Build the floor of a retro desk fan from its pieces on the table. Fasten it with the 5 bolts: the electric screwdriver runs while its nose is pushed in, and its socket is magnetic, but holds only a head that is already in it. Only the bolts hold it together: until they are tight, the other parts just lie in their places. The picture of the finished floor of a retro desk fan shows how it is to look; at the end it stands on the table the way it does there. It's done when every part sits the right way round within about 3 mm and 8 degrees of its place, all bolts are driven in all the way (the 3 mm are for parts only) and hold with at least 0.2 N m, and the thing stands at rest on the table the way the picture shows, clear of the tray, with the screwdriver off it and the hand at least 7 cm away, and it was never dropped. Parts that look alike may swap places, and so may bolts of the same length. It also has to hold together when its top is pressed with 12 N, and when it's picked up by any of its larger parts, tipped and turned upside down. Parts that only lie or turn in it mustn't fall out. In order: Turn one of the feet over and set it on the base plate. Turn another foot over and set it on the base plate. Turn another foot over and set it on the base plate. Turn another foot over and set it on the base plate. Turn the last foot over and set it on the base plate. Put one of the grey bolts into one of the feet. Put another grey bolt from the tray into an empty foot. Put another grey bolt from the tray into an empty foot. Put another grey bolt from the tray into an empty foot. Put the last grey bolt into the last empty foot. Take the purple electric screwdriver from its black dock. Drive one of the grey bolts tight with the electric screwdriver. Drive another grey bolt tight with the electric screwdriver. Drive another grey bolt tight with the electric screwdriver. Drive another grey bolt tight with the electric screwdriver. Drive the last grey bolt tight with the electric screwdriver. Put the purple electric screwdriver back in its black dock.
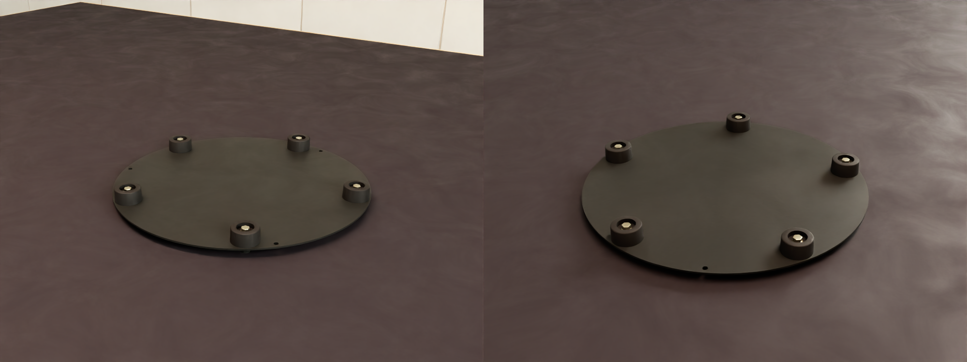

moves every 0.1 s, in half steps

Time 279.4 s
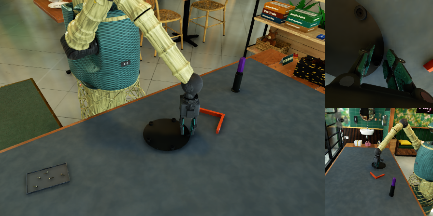C538 R535698473500600494600500501033e457559517

R498488499
R488482497503496499500
R475476490507490500500
R456472480512482501500
R439472473515476503500
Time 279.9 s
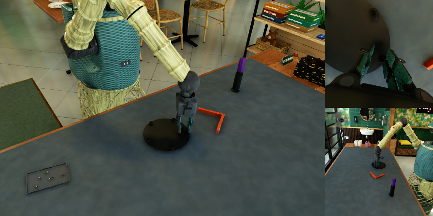C538 R532693472500600498600500506033e448557512

R423474467519470503500
R415476464521466505485
R410480461522464507500e406522429
R410480458523462509500
R405482458522462510500
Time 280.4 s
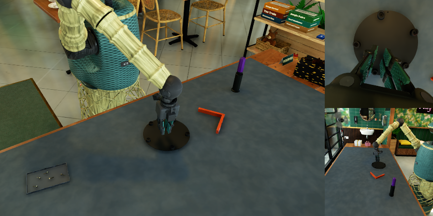C538 R507686461493598517592500540018e422561494

R403484461520462513500
R404486459520462516500e450526464
R407492456520462516500
R405496455519460518500
R408494457517460521500e481522478
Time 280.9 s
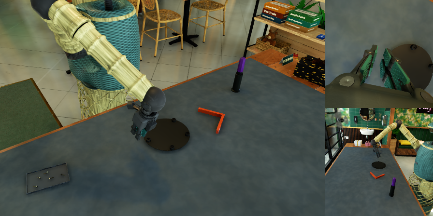C538 R480683449472592529571499570018e408567484

R410494458514460522500
R411496457514460522500
R410496454513460523500
R409496453510458524500e496510492
R409500455509458526500
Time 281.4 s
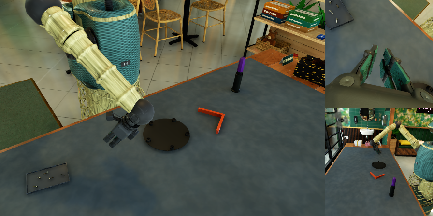C538 R455682437445580525540499592018e404571480

R411504457506460526500e499502497
R413506458504458527500
R413510461503458528500e499498502
R415512462501460527500
R418516461499460526500
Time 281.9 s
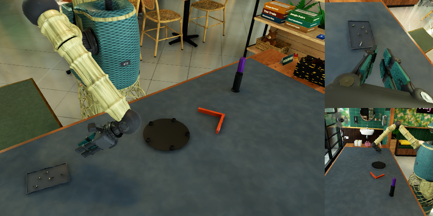C538 R431685426422563503503499600018e402571480

R418516464496458527500e499492504
R419516467495458525500
R420518468493460524500e498494506
R422520469491462523500
R436522473492468519500
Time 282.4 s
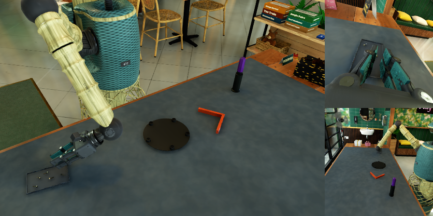C538 R408690416415543470467500594018e401569481

R453522480494476513500e502504497
R469518489496484509500
R482510495497490505500
R494504498
hold
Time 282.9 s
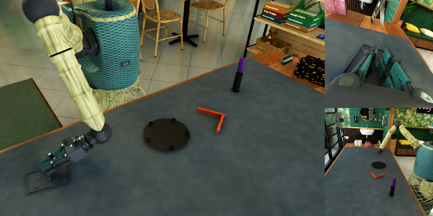C538 R400694413417536458454500589018e402570480

hold
hold
hold
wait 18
R502498501500500500491
R498500503
